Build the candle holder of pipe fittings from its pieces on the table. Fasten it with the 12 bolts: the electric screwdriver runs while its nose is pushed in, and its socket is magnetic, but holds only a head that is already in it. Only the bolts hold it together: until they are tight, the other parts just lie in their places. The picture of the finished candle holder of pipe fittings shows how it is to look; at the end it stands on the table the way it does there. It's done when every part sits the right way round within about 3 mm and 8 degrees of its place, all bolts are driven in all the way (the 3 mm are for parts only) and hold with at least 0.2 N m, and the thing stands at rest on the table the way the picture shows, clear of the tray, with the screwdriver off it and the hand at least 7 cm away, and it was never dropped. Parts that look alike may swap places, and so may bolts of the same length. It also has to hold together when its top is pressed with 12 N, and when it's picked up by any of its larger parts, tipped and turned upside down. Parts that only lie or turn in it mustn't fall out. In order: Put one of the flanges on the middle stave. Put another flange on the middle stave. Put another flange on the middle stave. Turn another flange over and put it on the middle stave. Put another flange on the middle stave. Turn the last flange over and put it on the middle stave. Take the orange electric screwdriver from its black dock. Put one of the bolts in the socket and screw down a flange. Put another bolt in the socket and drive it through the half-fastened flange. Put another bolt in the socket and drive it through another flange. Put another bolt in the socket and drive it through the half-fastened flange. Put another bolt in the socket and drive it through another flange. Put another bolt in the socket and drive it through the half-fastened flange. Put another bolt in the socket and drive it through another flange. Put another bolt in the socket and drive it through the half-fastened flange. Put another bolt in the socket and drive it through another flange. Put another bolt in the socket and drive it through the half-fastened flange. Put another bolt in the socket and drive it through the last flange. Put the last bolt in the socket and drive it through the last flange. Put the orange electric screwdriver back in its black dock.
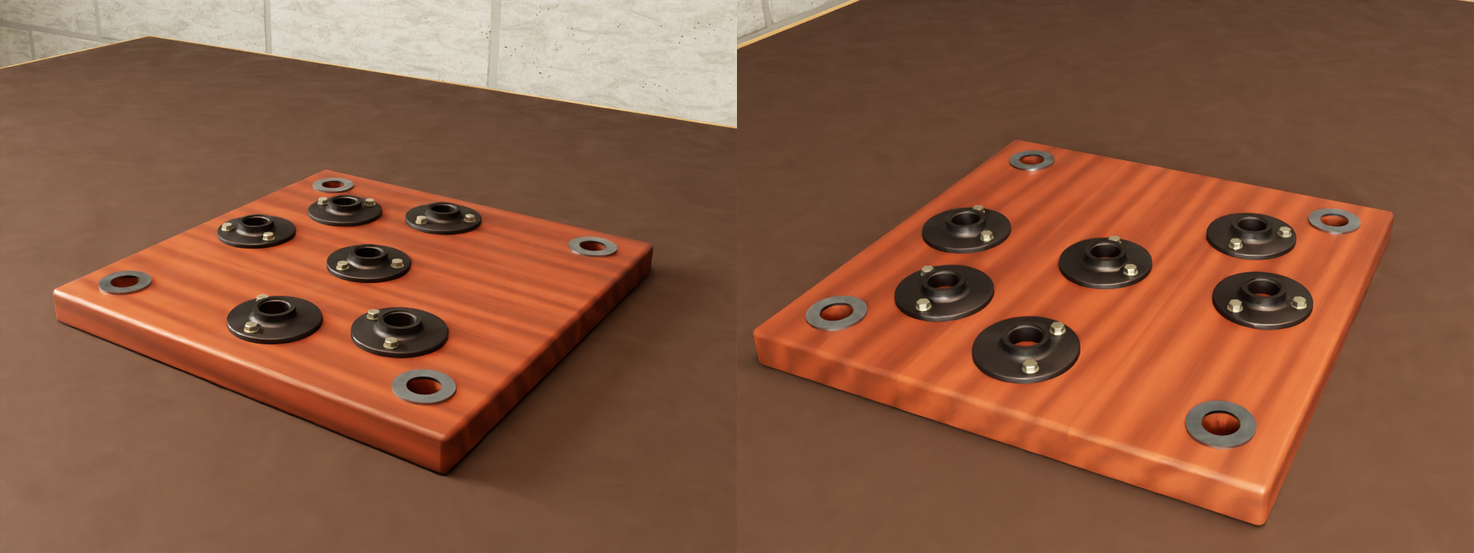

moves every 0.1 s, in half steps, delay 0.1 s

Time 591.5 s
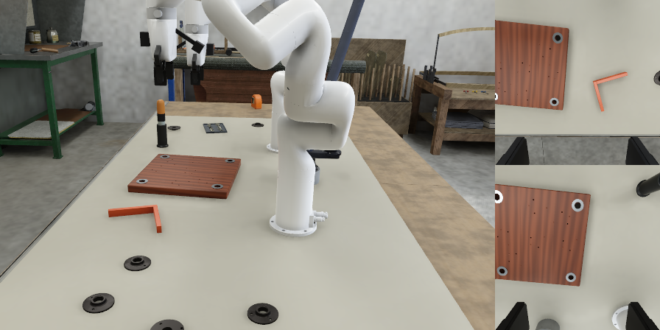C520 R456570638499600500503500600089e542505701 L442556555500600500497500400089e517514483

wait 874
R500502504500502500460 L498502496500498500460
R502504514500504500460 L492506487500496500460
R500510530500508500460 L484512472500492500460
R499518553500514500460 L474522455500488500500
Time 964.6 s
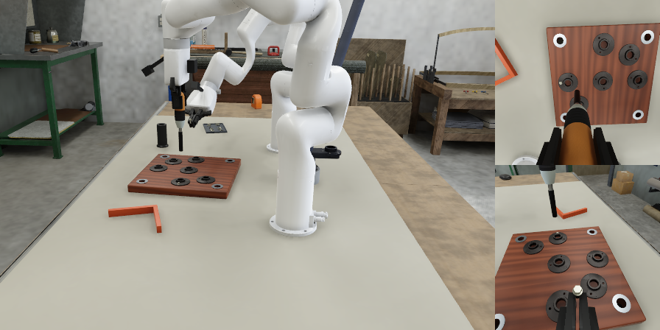C520 R450607645475550417404500528003e541506706 L448575588501600500519500598031e527503519

L504464596502530500500
L504464600502530500500
L506464596500528500500
L503462592500528502500
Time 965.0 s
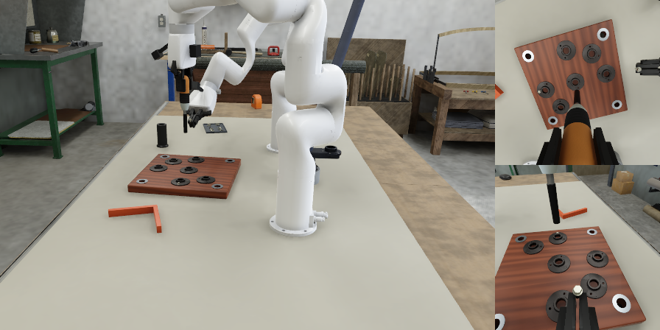C520 R450607645475550417404500528003e541506706 L449567610501600500541499591031e520504532

L505462592500530502500
L501468589500528500500e473530574
R500500500498500500500 L502484580500522500500
L500500563500514502500
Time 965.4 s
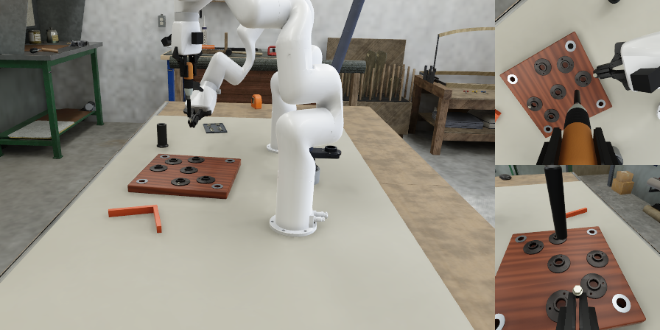C520 R450607645475550417404500528003e541506706 L450559630501600500560500580031e514510548

L499512540
L500514520502502500500
hold
L500500502
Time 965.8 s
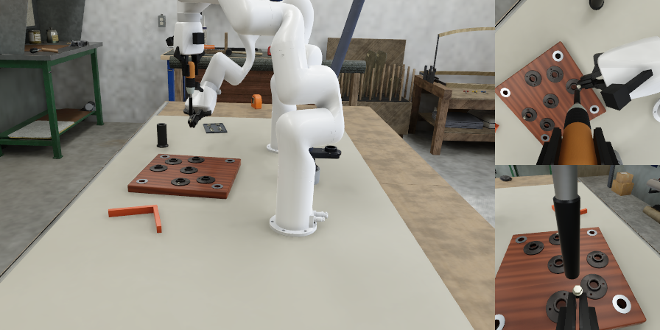C520 R450607645475549416404500528003e541505705 L450561640501600499566500576031e511514555

hold
hold
hold
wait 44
R502496500500502502500
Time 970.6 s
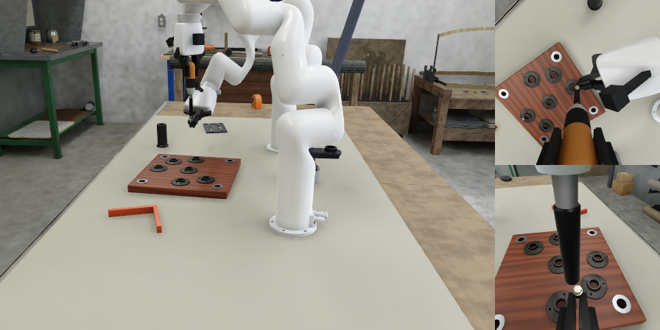C520 R450607645475549416404500528003e541505705 L450562640501600500566500575031e511514555

R503492496500506502500
R505490493500508500500
R505490495498506500500
R502490498498504502500
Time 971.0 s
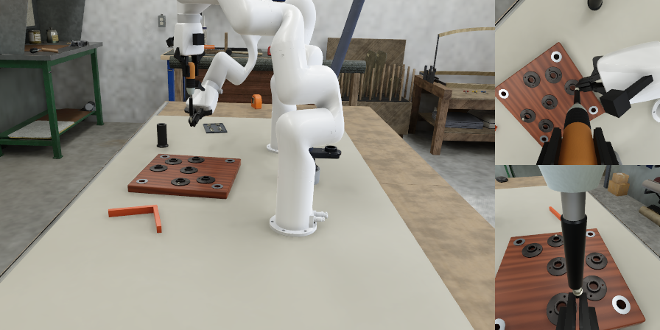C520 R451606644472549417405499532003e544507708 L450562640501600500566500575031e511514555

R502492498
R500492500
R500494500
R498494500
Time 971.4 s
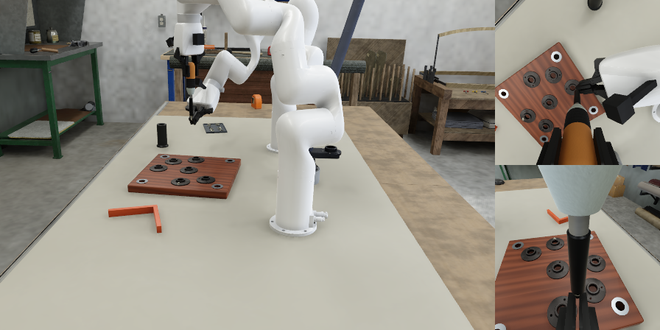C520 R451604644470548418406499533003e547507710 L450562640501600500566500575031e511514555

hold
hold
R500498500
hold
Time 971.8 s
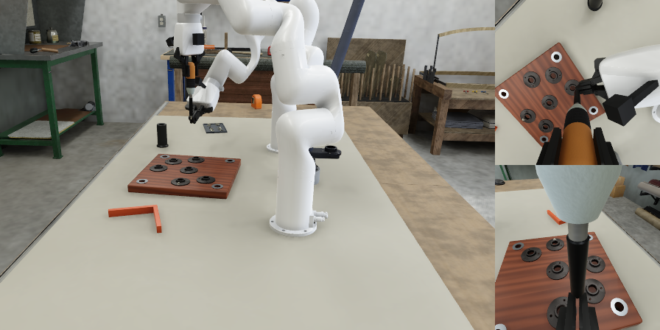C520 R451603644470548418406499533003e547508710 L450562640500600500566500575031e511514555

hold
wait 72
R500500500500500500514
R500500500500500500505
hold
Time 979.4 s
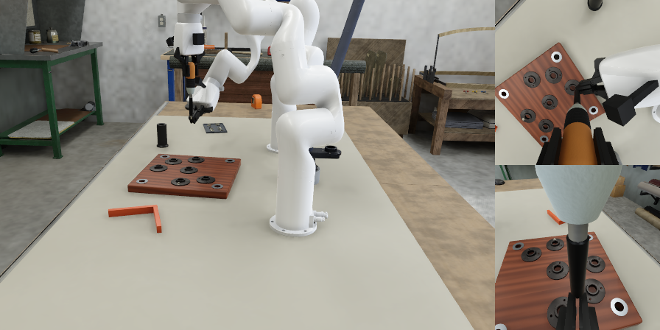C520 R451603644470548418406499533003e547508710 L450561640500600500566500575031e511514555

hold
hold
R505502509
R509502521 L498496500
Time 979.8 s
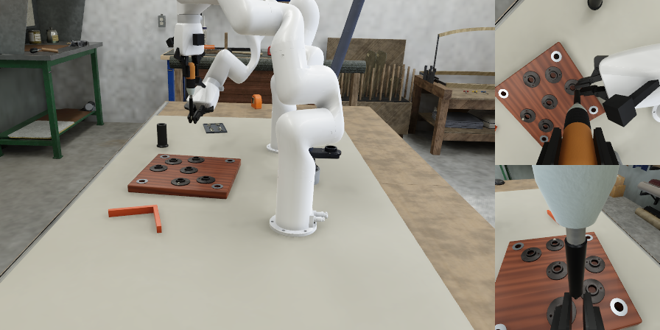C520 R451603644470548418406499533011e547508710 L450562640501600500566500575031e511514555

R511502543501504496500 L497488494
R516504563505506491500 L498484484
R515512575510512485500 L495496460
R510516577516516480500 L492520435
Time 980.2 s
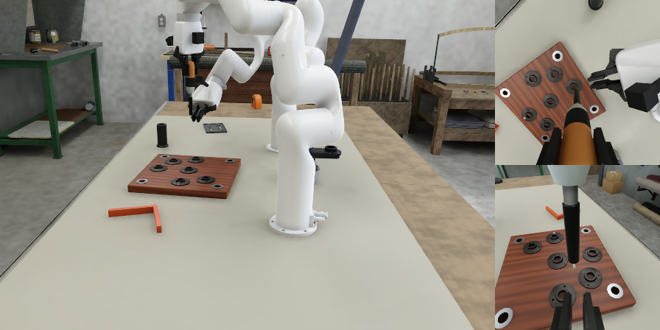C520 R453603653470550419407501536011e555510711 L450560638501600500566500575031e511513554

R508520578519518475500 L488536417
R505518576521520475500 L491536410
R505518574521520475500 L490534406
R503518576521520475500 L490538401
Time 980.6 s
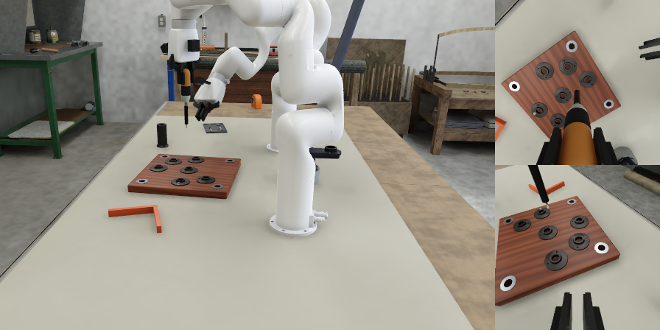C520 R456607670469565431414511549011e562510704 L447566622501600500566500575031e516507541

R505520574519520475500 L488538401
R505518570519518475500 L488540407
R505518570521518475500 L489542409
R505516574521520475500 L491542408
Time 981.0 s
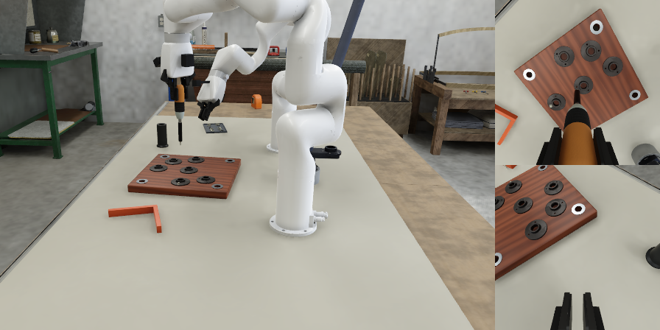C520 R457611686473579446425518563011e560508696 L445575601500600500566500575031e522504528

R505516570519520475500 L495540430500500498500
R504514568519520475500 L496540450
R507516570521520475500 L498544470
R505518574521520475500 L498544484
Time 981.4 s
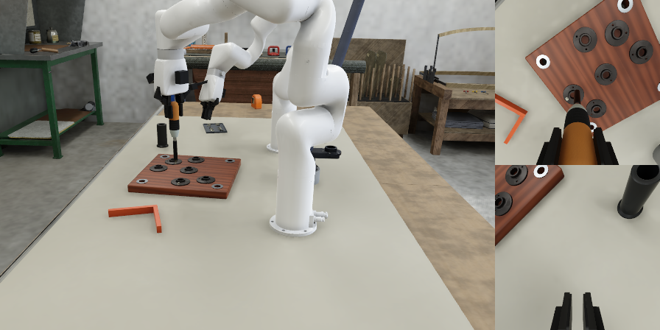C520 R458615702482590461439520577011e554505691 L443585585502600500566499576031e525503521

R505520572519520473500 L501540494
R505520572519520475500 L500528498
R505518574521520475500 L500514500
R505516574521520475500
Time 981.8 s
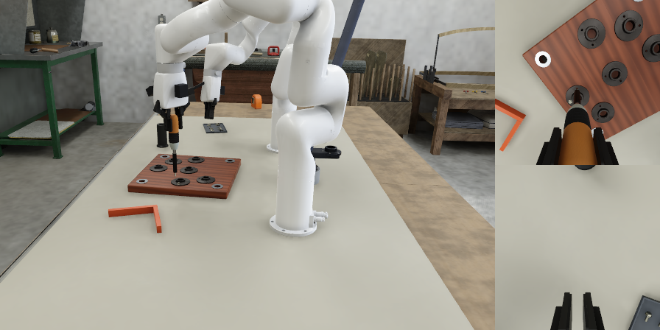C520 R460619718494597477456518588011e543503689 L443594582501600500565499576031e525503522

R503516574521520475500
R505518572521518475500
R505518570519518475500
R507518570519520475500
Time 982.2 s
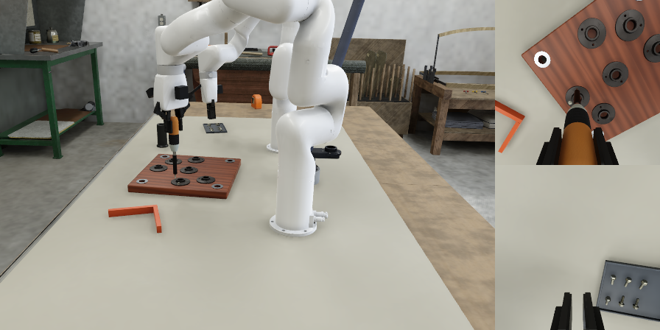C520 R461623734510599491473511595011e530503692 L443594582501600500565499576031e524503522

R508522562517518478500
R506526548514514482500
R504534534511508489500
R502542518505504493500
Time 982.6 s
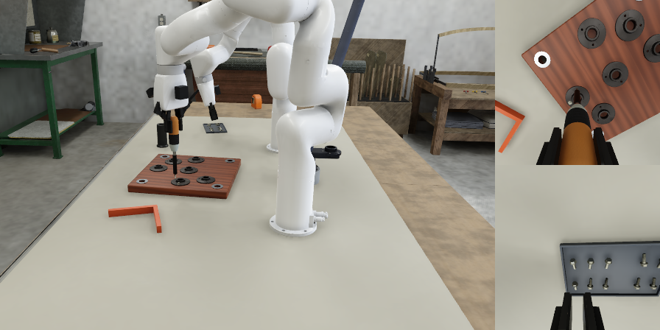C520 R463627748526597500487503599011e516506696 L443594582501600500565499576031e524503522

R501540508
R500530502502500500500
R500516500
R500506498
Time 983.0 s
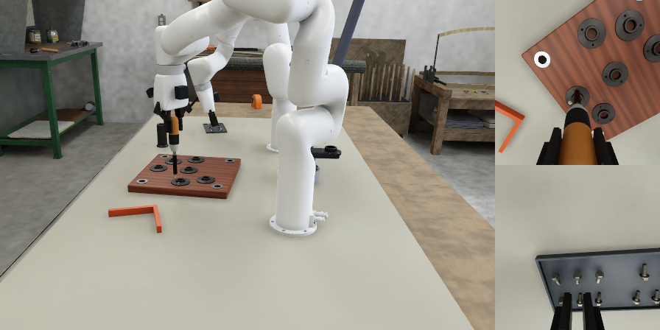C520 R463635750529596502489501599011e509509698 L443594582501600500565499576031e524503522

hold
hold
hold
hold
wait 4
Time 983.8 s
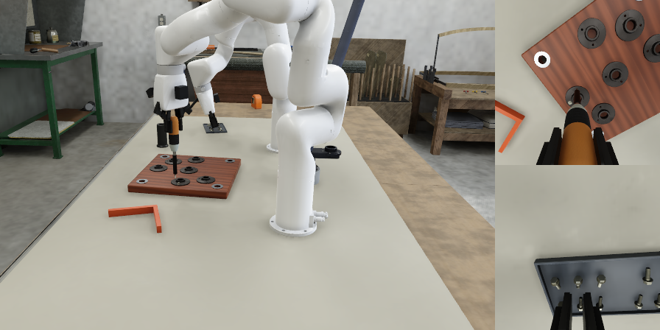C520 R463636750529596503489500599011e509509698 L443594582501600500565499576031e524503522

hold
hold
hold
hold
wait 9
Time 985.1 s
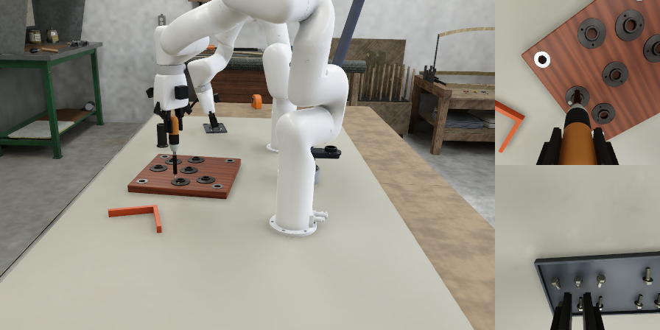C520 R463636750529596503489500599011e509509698 L443594582501600500565499576031e524503522

hold
hold
hold
hold
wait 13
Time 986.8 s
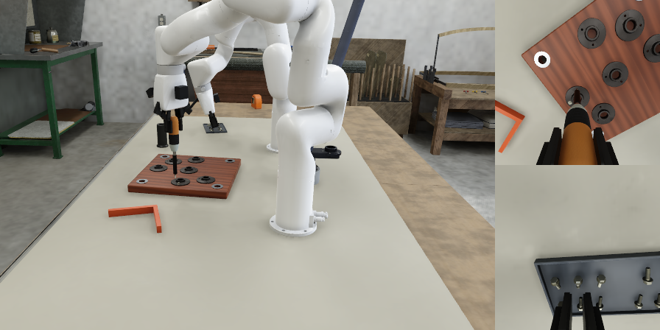C520 R463636750529596503489500599011e509509698 L443594582501600500565499576031e524503522

hold
hold
hold
hold
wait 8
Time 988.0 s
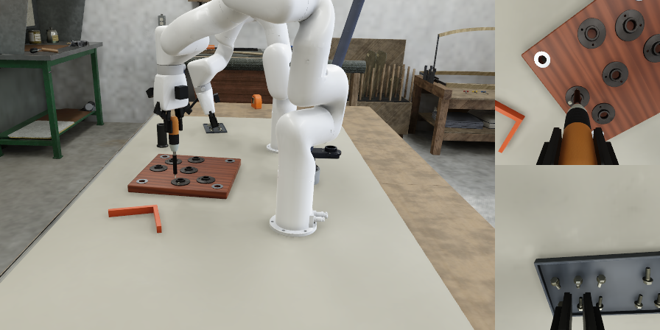C520 R463636750529596503489500599011e509509698 L443594582501600500565499576031e524503522

hold
hold
hold
hold
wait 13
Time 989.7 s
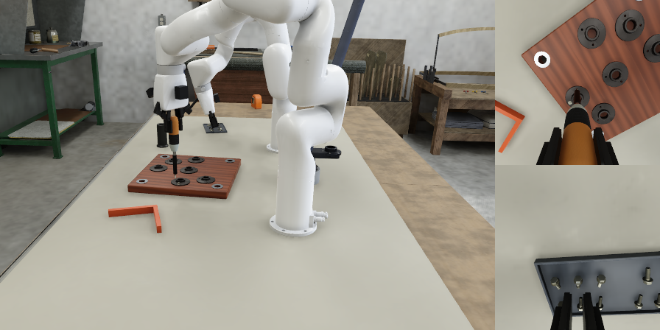C520 R463636750529596503489500599011e509509698 L443594582501600500565499576031e524503522

hold
hold
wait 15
R500502500
R500508500500498500500 L500502500
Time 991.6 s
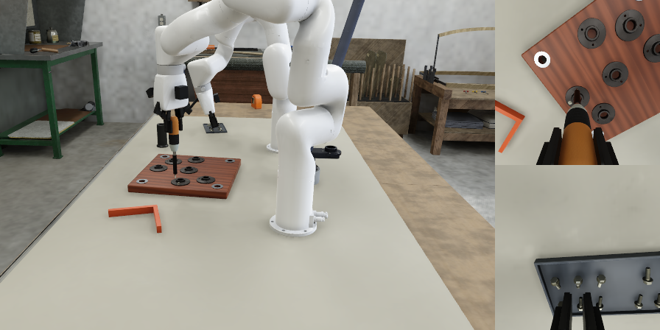C520 R463636750529596503489500599011e509509698 L443594582501600500565499576031e524503522

R502514502 L500506500
R502514502500498502500 L500508500
R500510502500498502497 L500504500
R500504500 L500502500
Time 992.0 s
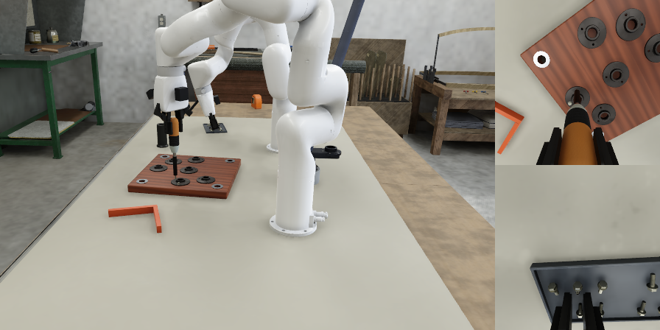C520 R463638750528596503488500599011e508509699 L443596582501600500565499576031e524503522

L500504498
R500502500 L500504500
R500504500 L502502500
L502500500
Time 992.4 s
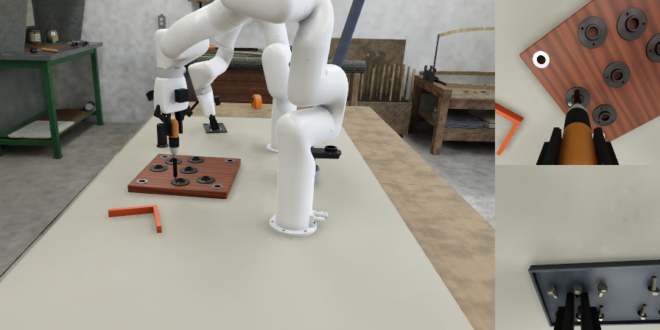C520 R463639750528596503487500599006e507509699 L443597582501600500565499576031e524503523

hold
hold
R500502500500500500495
hold
hold
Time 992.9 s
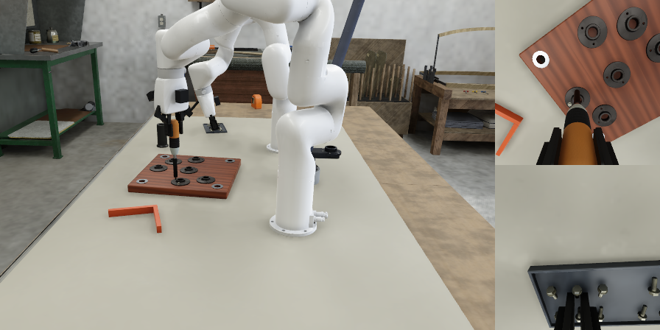C520 R463639750528596503487500599006e507510699 L443597582501600500565499576031e524503522

hold
hold
hold
hold
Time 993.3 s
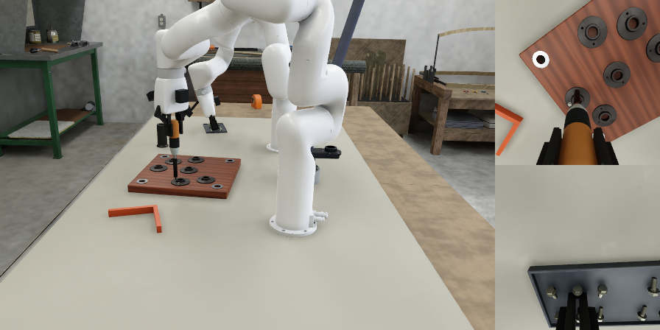C520 R463639750528596503487500599003e507510699 L443597582501600500565499576031e524503522

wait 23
R500498498 L500500500
R500488498 L498506500
R499470494 L500510498
R497448488498498502500 L500510498
R494442470493492509500 L502512498
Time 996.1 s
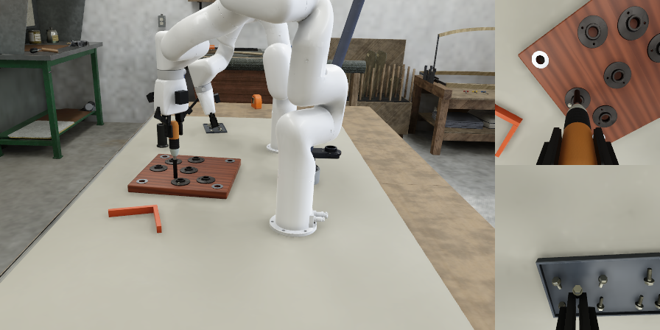C520 R463635749528596503487500599003e510508698 L443598582502600500565499576031e524503523

R491452447486486516500 L502514498
R491468431480482519500 L503514496
R489478427480480521500
R491484425479480523500 L504512498
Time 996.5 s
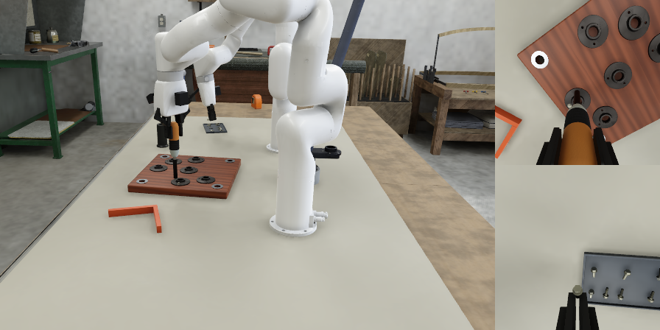C520 R461625737516599495475508597003e523504694 L443599582502600500565499576031e524503523

R491488425479480523500
R491490425479480523500 L504514498
R493488424481480523500
R492488422481480525500
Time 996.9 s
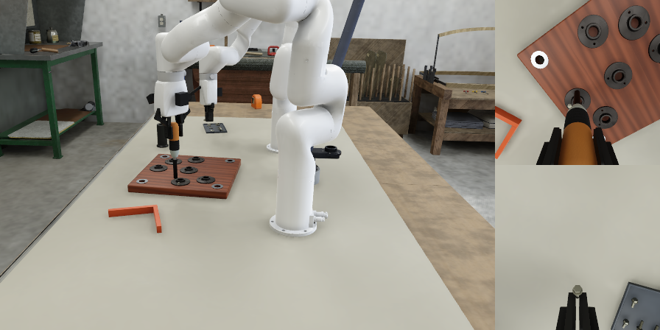C520 R459622720501598482458517589003e534503690 L443599582501600500565499576031e524503523

R491490425479482523500e545504504
R491490425479482523500
R489488425479480523500 L504514498
R490488423479480523500
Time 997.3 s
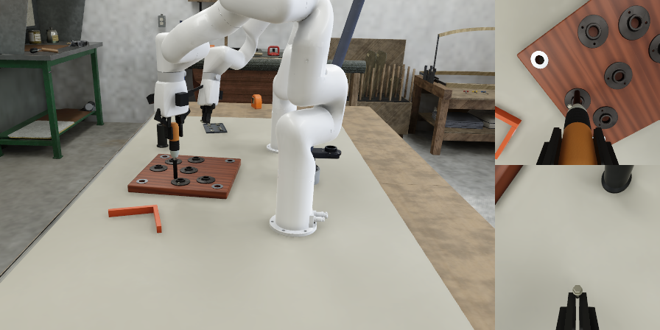C520 R457620703487594467442520579003e545503690 L443599582501600500565499576031e524503523

R491486427479480523500
R491486429481480523500
R493488426481480523500
R493490424479482523500
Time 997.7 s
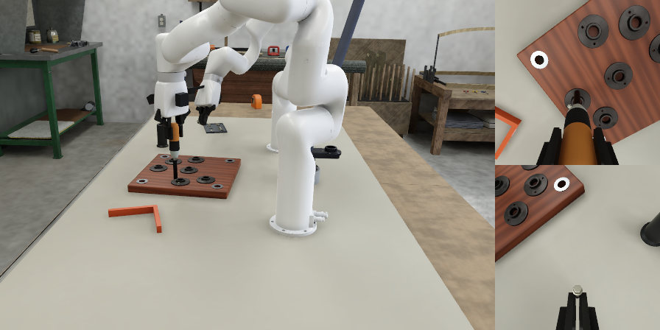C520 R455617687479585451427520566003e550504692 L443599582501600500565499576031e524503523

R492488422479480523500 L502514498
R490486423479480525500
R491488427479482523500
R493488426481480523500 L504514498
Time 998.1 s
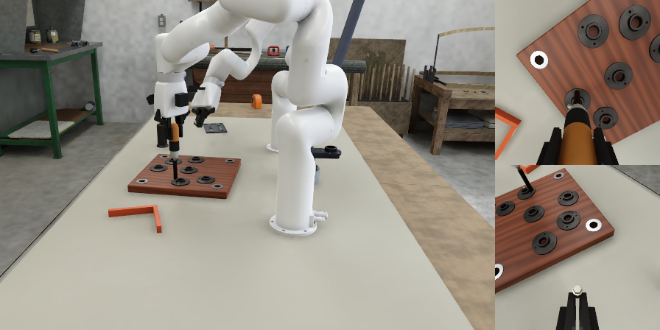C520 R453614670474572436415515551003e550505696 L443600582501600500565499576031e523503523

R491484425481480523500
R489484427481482523500e465496506 L504516498
R489486431480482521500
R491486441482484518500
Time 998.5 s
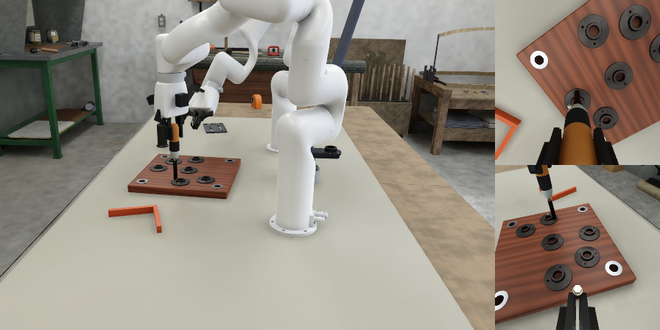C520 R451611653474557422407506536003e544504698 L443600582501600500565499576031e523503523

R493488457488488514500
R495488474493494509500
R497486488497496504500
R500488496
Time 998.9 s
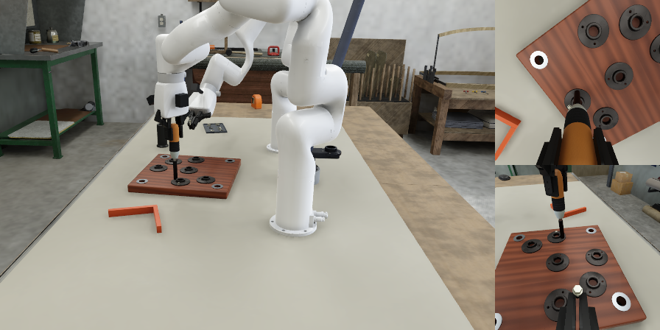C520 R450608645475549416404500528003e538503696 L443600582501600500565499576031e523503523

hold
hold
hold
L502508498
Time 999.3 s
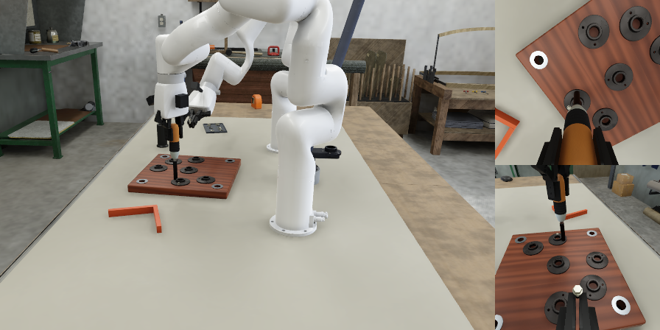C520 R449607645476549416404500528003e539504697 L443600582501600501564499576031e523503523

L502500498
L500494498498500500500
L500490498
L500482500
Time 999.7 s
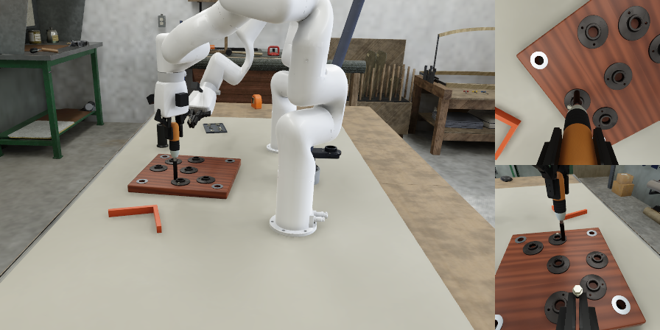C520 R449607645476549416404500528003e539504697 L443599582501600500565499576031e524503523

L498472500
L498468500
L500472500
L500476500
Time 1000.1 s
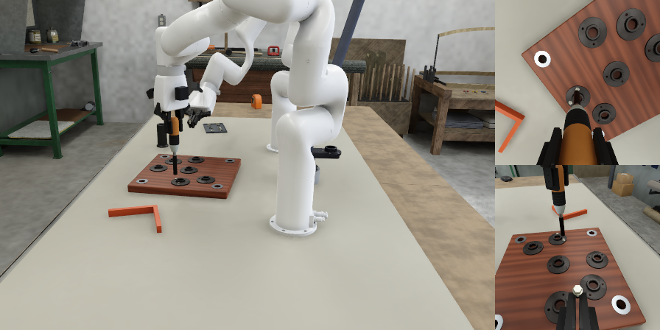C520 R450607645476549416404500528003e539504697 L443594582501600500565500576031e525503522

L500480502
L498488500
hold
L500498500
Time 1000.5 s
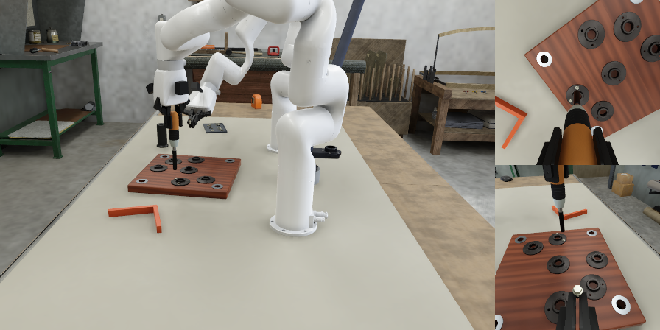C520 R449607645476549416404500528003e539504697 L443591582501600500565500576031e525503521

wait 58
L500496500
L500486500
L499472504
L500452518500496500500
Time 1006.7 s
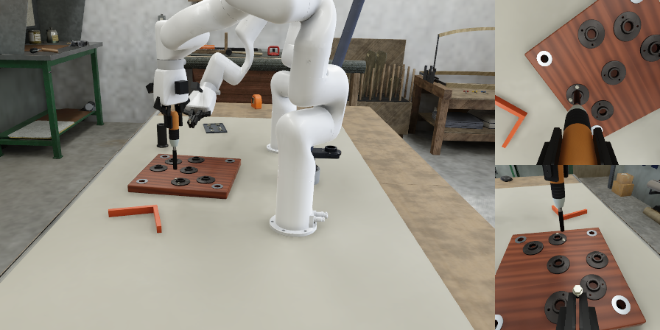C520 R449607645476549416404500528003e539504697 L443590582501600499565500576031e525503521

L504442534500490500500
L507440556500484500500
L509448573500478498500
L511456587500476500500
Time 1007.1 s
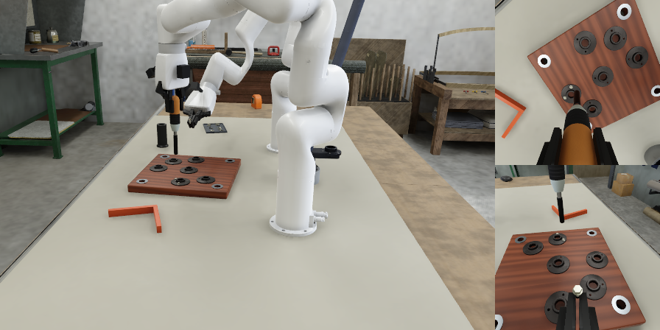C520 R449607645476549416404500528003e539504697 L444579589501600500559499580031e525503523

L509460592500474500500
L511462589500474500500
L511460587500474500500
L511458587500474500500
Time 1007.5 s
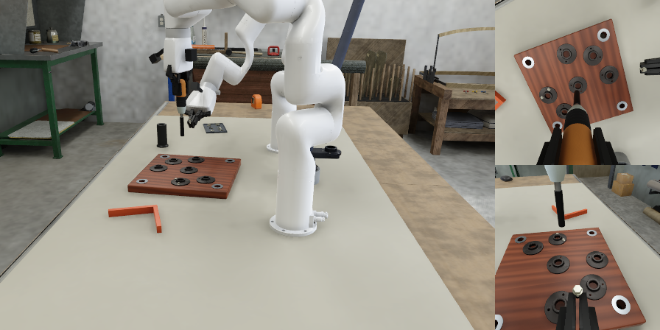C520 R449607645476549416404500528003e539504697 L446570609501600500542499591031e519504533

L509460588500474500500e478520563
L505460586502476502500
L504466582500478502500
L505484572500482500500
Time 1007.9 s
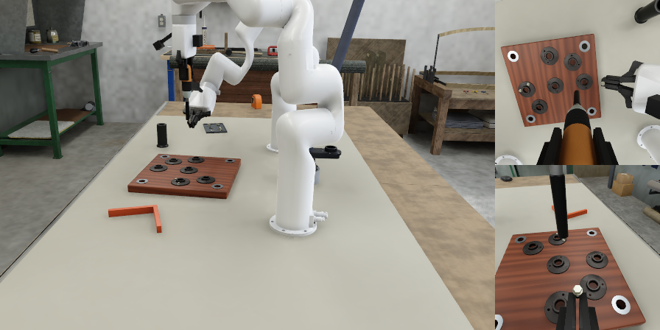C520 R449607645476549416404500528003e539504697 L448561628501600501524499597031e514509546

L505504554500488500500
L498514532
L500514518502498500500
L501506508
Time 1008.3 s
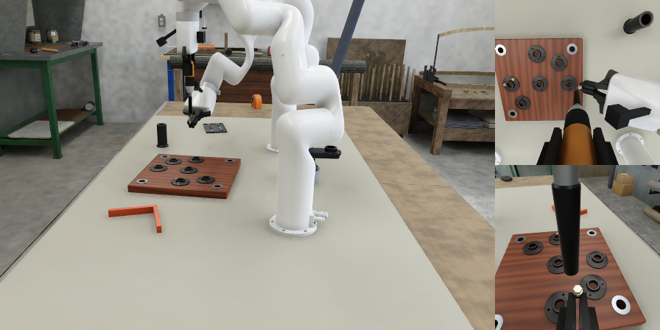C520 R449607645476549416404500528003e539504697 L449561640501600500514500599031e510514556

hold
hold
hold
hold
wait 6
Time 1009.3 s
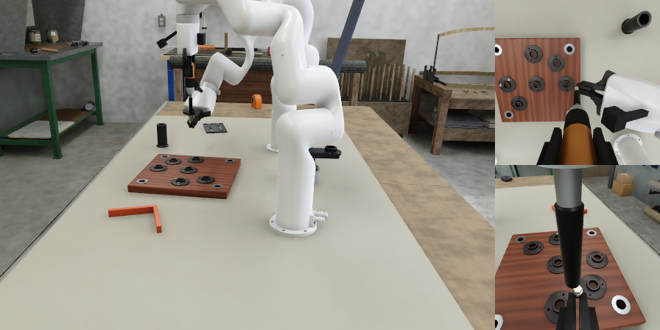C520 R449607645476549416404500528003e539504697 L449562641501600501514499599031e510514556

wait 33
R500498500498500500500
R502494500496500500500
R504492500496498500500
R506490499496498499500
R504488500
